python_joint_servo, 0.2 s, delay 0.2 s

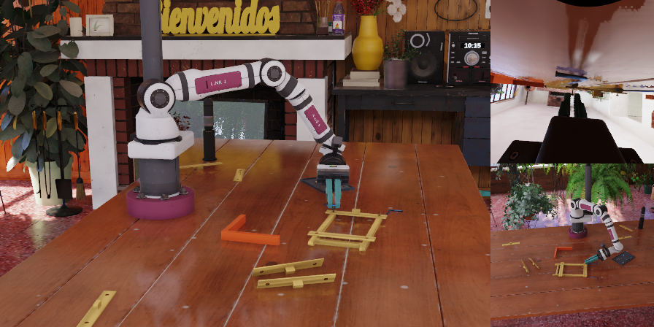R joints -31 76 70 -91 104 -64, 435 21 33, 10 -93 -35, 99 11 -2, 6. Camera 556 -1611 514, -20 95 -23, 98 20 -1
arm.servo_j([-0.542, 1.322, 1.227, -1.585, 1.809, -1.119])
arm.gripper.move(0.006)

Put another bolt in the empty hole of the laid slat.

arm.servo_j([-0.542, 1.337, 1.216, -1.585, 1.806, -1.115])
arm.gripper.move(0.005)
